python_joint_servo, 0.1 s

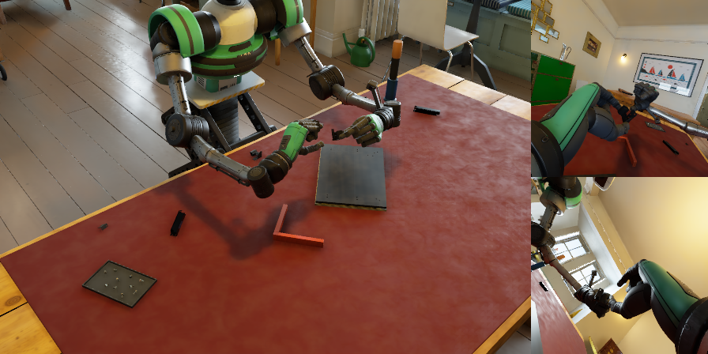R joints 55 22 -17 55 137 -94 -111, 581 -117 992, 19 95 -24, -42 30 86, 18, tips 16 24 124, 15 70 125, 6 44 74, -10 41 66, -22 39 59. L joints 50 6 -17 63 108 -66 -29, 595 -44 966, -32 -90 -29, -72 42 -55, 15, tips 15 -25 124, 15 -66 125, 6 -45 64, -10 -43 57, -22 -41 52. Torso joints 205. Base. Camera 1410 -1023 1720, -62 54 -58, 66 75 0
right.servo_j([0.956, 0.385, -0.297, 0.958, 2.395, -1.636, -1.939])
right.gripper.move(0.018)
right.move_thumb(0.016, 0.024, 0.124)
right.move_index(0.015, 0.070, 0.125)
right.move_middle(0.006, 0.044, 0.074)
right.move_ring(-0.010, 0.041, 0.066)
right.move_little(-0.022, 0.039, 0.059)
left.servo_j([0.881, 0.104, -0.305, 1.103, 1.882, -1.154, -0.500])
left.gripper.move(0.015)
left.move_thumb(0.015, -0.025, 0.124)
left.move_index(0.015, -0.066, 0.125)
left.move_middle(0.006, -0.045, 0.064)
left.move_ring(-0.010, -0.043, 0.057)
left.move_little(-0.022, -0.041, 0.052)
torso.move(0.205)
base.move(0.000, 0.000, 0.000)

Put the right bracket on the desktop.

right.servo_j([0.875, 0.458, -0.266, 1.117, 2.383, -1.496, -1.834])
right.move_thumb(0.015, 0.024, 0.124)
right.move_index(0.015, 0.069, 0.125)
right.move_little(-0.021, 0.039, 0.059)
left.servo_j([0.937, 0.138, -0.347, 1.084, 1.817, -1.165, -0.500])
left.gripper.move(0.000)
left.move_thumb(0.015, -0.033, 0.123)
left.move_index(0.016, -0.059, 0.124)
left.move_middle(0.006, -0.044, 0.065)
left.move_little(-0.021, -0.041, 0.052)
